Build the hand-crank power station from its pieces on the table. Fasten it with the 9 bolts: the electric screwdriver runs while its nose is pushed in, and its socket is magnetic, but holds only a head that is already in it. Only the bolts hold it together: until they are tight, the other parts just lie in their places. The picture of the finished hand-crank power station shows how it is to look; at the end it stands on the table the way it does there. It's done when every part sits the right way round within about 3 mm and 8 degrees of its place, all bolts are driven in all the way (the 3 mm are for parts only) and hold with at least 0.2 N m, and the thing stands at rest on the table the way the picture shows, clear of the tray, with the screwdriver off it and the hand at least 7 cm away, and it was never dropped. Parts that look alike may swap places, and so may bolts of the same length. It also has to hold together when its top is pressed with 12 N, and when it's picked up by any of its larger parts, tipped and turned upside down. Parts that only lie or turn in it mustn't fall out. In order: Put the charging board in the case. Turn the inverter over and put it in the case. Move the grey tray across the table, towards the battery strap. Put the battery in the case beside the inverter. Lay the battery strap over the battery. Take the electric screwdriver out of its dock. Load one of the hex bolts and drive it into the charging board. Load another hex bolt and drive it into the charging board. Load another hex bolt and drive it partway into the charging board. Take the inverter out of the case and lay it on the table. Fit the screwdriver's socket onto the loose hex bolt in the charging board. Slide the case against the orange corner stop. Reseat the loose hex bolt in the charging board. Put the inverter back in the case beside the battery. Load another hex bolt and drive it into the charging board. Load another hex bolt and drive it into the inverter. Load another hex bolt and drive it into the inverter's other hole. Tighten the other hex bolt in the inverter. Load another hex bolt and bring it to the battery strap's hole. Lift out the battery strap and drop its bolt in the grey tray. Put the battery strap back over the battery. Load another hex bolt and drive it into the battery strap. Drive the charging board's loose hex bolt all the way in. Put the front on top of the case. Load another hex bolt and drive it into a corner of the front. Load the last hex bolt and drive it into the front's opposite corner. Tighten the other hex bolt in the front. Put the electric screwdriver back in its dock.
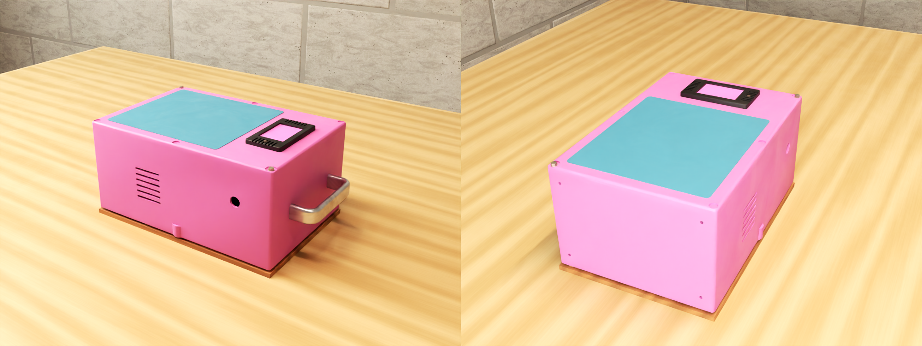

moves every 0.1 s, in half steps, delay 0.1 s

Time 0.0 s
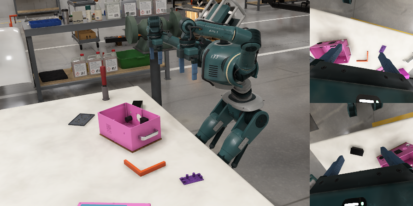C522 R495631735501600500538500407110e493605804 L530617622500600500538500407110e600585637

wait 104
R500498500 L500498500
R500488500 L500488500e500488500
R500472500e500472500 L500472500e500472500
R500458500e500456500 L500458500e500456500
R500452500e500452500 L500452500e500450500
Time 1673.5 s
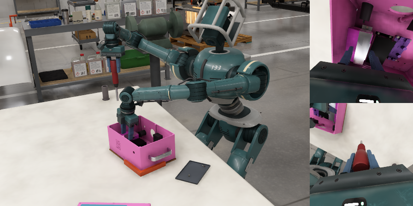C522 R443626675500600498406500534034e465600742 L458687620489598514560518422048e536624593

L500506500
L500504500
L500504500
L500504500
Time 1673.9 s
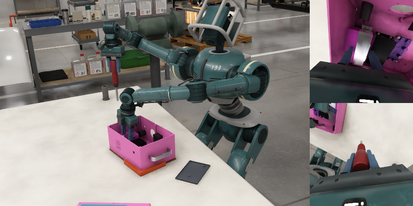C522 R443626675500600498406500534034e465600742 L458688620489598515560518422048e536625593

L500506502
L500500500
hold
hold
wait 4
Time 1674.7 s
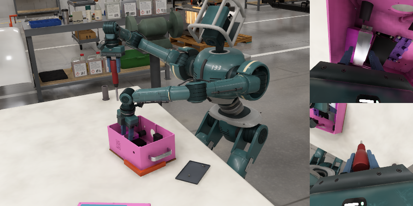C522 R443626675500600498406500534034e465600742 L458688619489598515560518422048e536625593

hold
L502500500500500500460
L502500500500500500460
L500500500500500500460
L500502500500500500460
hold
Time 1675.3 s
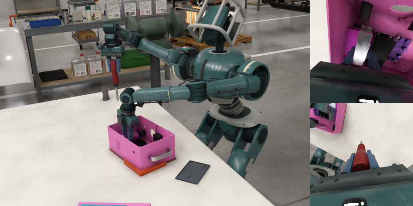C522 R443626675500600498406500534034e465600742 L458688619489598514560518422037e536625592

hold
hold
hold
hold
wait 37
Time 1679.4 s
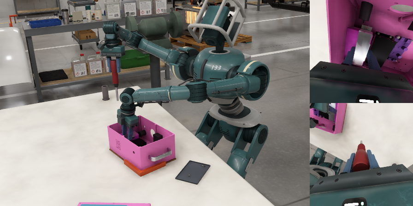C522 R443626675500600498406500534034e465600742 L458688619489598515560518422037e536625592

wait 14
L500500502
L500498502
L500492502
L498486502
L498482500
L498480500
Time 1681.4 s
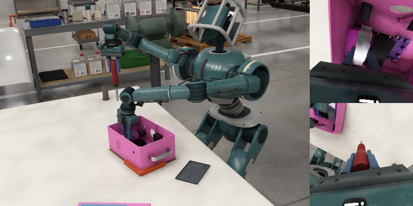C522 R443626675500600498406500534034e465600742 L458687619489598514560518422037e536624593

L500480500
L500480498
L500482498
L500482500
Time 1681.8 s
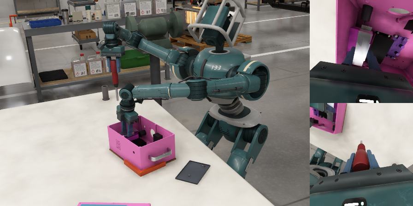C522 R443626675500600498406500534034e465600742 L458683619489598515560518422037e536623592

L500482500
L500482500
L500482498
L500482498
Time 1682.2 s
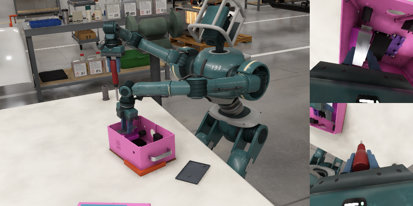C522 R443626675500600498406500534034e465600742 L458679619489598515560518422037e536621593

L500480498
L500476500
L498466500
L498456500
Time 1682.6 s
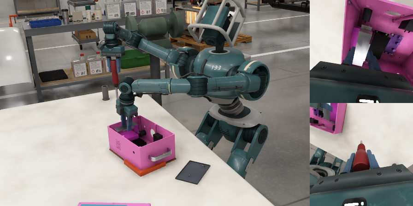C522 R443626675500600498406500534034e465600742 L458675619489598515560518422037e536619593

L500450500
L500446500
L500446502
L502452500
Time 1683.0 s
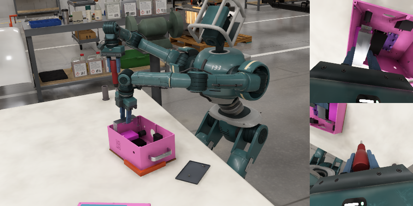C522 R443626675500600498406500534034e465600742 L458665619489598515560518422037e537614594

L502466500
L502478500
L500488502
hold
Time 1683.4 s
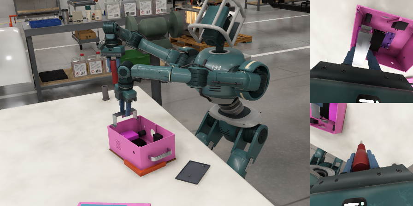C522 R443626675500600498406500534034e465600742 L458657619489598515560518422037e537610595

hold
hold
hold
hold
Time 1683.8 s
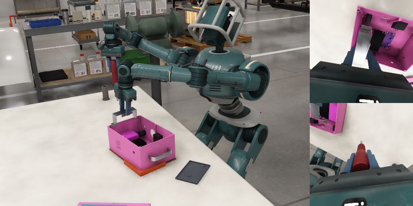C522 R443626675500600498406500534034e465600742 L458657620489598515560518422037e537610596

hold
hold
hold
hold
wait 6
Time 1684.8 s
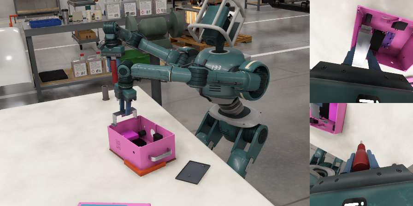C522 R443626675500600498406500534034e465600742 L458657620489598515560518422037e537610596

hold
hold
hold
hold
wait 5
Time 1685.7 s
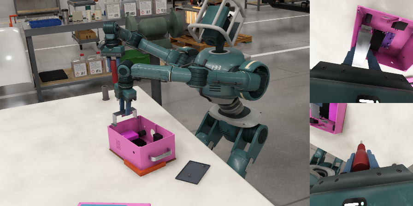C522 R443626675500600498406500534034e465600742 L458657620489598515560518422037e537610596

hold
hold
hold
hold
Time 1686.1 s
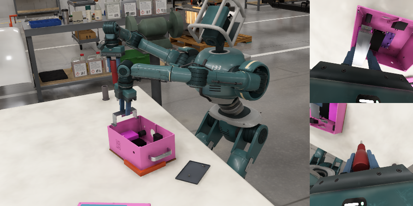C522 R443626675500600498406500534034e465600742 L458657620489598515560518422037e537610596

hold
hold
hold
hold
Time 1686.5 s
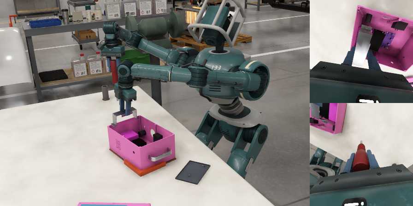C522 R443626675500600498406500534034e465600742 L458657620489598515560518422037e537610596

hold
hold
hold
hold
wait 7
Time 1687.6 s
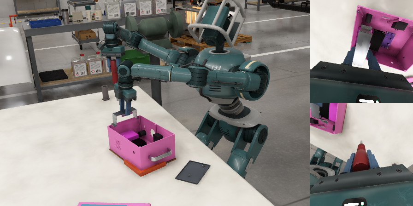C522 R443626675500600498406500534034e465600742 L458657620489598515560518422037e537610596

hold
hold
hold
hold
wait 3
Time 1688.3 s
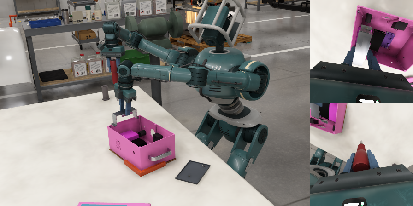C522 R443626675500600498406500534034e465600742 L458657620489598515560518422037e537610596

hold
hold
hold
hold
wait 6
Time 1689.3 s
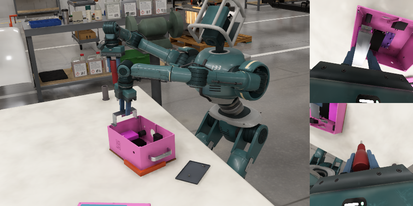C522 R443626675500600498406500534034e465600742 L458657620489598515560518422037e537610596

hold
hold
hold
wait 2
L504492496
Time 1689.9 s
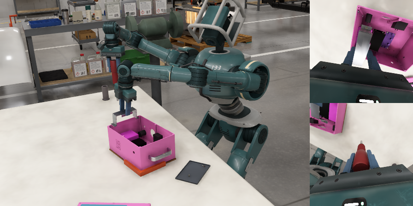C522 R443626675500600498406500534034e465600742 L458657620489598515560518422037e537610596

L508486492
L521480477498500498500
L535478461496500498500
L552482442496500498500
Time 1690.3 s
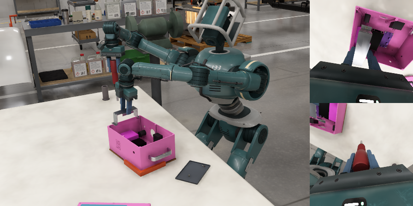C522 R443626675500600498406501534034e465600742 L460655617490598514560517422037e538609593

L567490430496500496500
L573496425496500496500e563482426
L573498425494500496500
L575498425494502496500
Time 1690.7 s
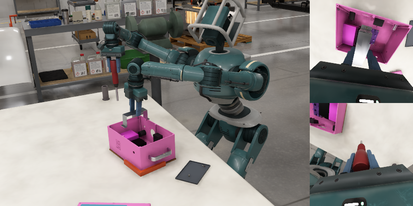C522 R443626675500600498406501534034e465601742 L473652604491599511560514422037e550605579

L575498427494502496500
L575500423496500496500
L575500423496500496500
L575498421494500496500e574496459
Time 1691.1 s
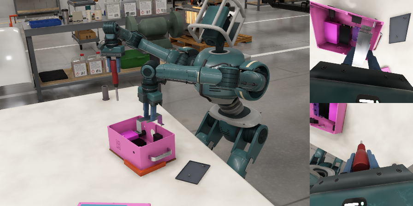C522 R443626675500600498406501534034e465601742 L489652588494600507560509421037e565604566

L575496421494500496500
L575494421494500496500
L575498421494500496500
L567508428496500496500
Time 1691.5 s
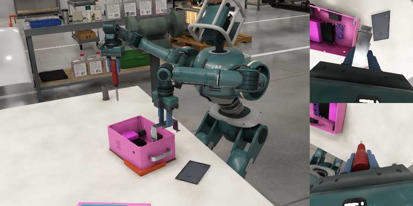C522 R443626675500600498406500534034e465600742 L504651571496600503560505420037e580604558

L558520440496500496500e555510484
L537540461
L519560479
L506576492
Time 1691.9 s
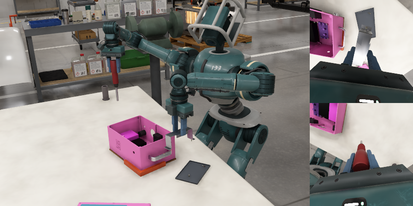C522 R443626675500600498406501534034e465601742 L516656559498600500560501420037e592607554

L502582500
L502578502
L502572502e500524494
L502560500
